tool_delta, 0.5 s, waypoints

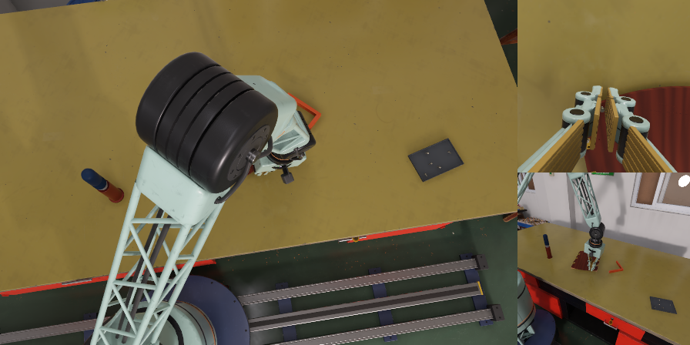R 4 1174 378, -19 98 9, -96 -17 -22, 6. Base. Camera 1235, -1 95 30, 100 1 0

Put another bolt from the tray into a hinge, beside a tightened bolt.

R487569511504513435494 B500500500
